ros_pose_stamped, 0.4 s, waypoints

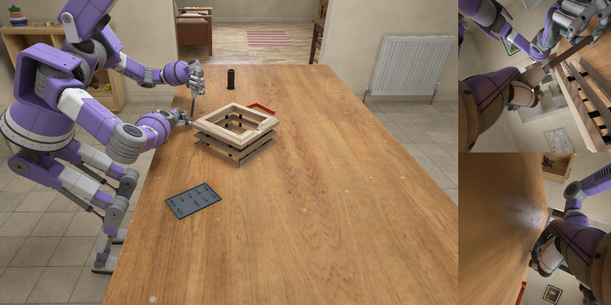R 466 98 13, 79 46 -39, -52 85 -4, 0, tips 18 39 106, 19 52 108, 7 45 63, -10 43 56. L 538 74 173, 70 -71 -8, 69 70 -18, 0, tips 36 -65 103, 20 -37 69, 6 -36 68, -9 -32 64. Base. Camera 604 -1086 638, 2 83 -56, 100 -2 1
right_pose: {position: {x: 0.4662, y: 0.0976, z: 0.0128}, orientation: {x: -0.235, y: 0.801, z: 0.132, w: 0.535}}
right_gripper: {position: 0.0000}
right_thumb: {thumb_x: 0.0181, thumb_y: 0.0394, thumb_z: 0.1065}
right_index: {index_x: 0.0190, index_y: 0.0517, index_z: 0.1081}
right_middle: {middle_x: 0.0069, middle_y: 0.0449, middle_z: 0.0629}
right_ring: {ring_x: -0.0101, ring_y: 0.0430, ring_z: 0.0561}
left_pose: {position: {x: 0.5382, y: 0.0739, z: 0.1726}, orientation: {x: 0.221, y: 0.702, z: -0.316, w: 0.598}}
left_gripper: {position: 0.0000}
left_thumb: {thumb_x: 0.0355, thumb_y: -0.0650, thumb_z: 0.1026}
left_index: {index_x: 0.0199, index_y: -0.0368, index_z: 0.0692}
left_middle: {middle_x: 0.0058, middle_y: -0.0358, middle_z: 0.0685}
left_ring: {ring_x: -0.0094, ring_y: -0.0318, ring_z: 0.0642}
base: {forward: 0.0000, left: 0.0000, turn_left: 0.000}

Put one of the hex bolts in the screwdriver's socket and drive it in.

right_pose: {position: {x: 0.4663, y: 0.0977, z: 0.0129}, orientation: {x: -0.235, y: 0.801, z: 0.132, w: 0.535}}
right_thumb: {thumb_x: 0.0188, thumb_y: 0.0433, thumb_z: 0.1043}
right_index: {index_x: 0.0201, index_y: 0.0457, index_z: 0.1039}
right_middle: {middle_x: 0.0069, middle_y: 0.0449, middle_z: 0.0628}
right_ring: {ring_x: -0.0101, ring_y: 0.0430, ring_z: 0.0560}
left_pose: {position: {x: 0.5360, y: 0.0734, z: 0.1678}, orientation: {x: 0.221, y: 0.704, z: -0.316, w: 0.596}}
left_thumb: {thumb_x: 0.0338, thumb_y: -0.0710, thumb_z: 0.0983}
left_index: {index_x: 0.0210, index_y: -0.0446, index_z: 0.0571}
left_middle: {middle_x: 0.0061, middle_y: -0.0458, middle_z: 0.0575}
left_ring: {ring_x: -0.0097, ring_y: -0.0429, ring_z: 0.0513}
